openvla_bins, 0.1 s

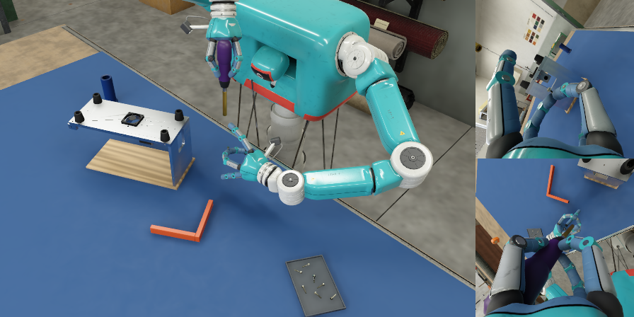R -32 -205 1061, 1 97 25, 69 -19 70, 24, tips 0 -21 121, 16 0 118, 0 16 119, -21 0 120. L -28 -21 1203, -76 -44 49, 64 -31 70, 0, tips 0 5 111, 76 0 122, 0 -6 111, -85 0 118. Base. Camera 910, 1 -75 -66

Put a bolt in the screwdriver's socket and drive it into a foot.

128 128 128 128 128 128 19 128 128 128 128 128 128 128 128 128 128 128 128 126 127 130 129 128 128 0 128 128 128 128 128 128 128 128 128 128 128 128 128 128 128
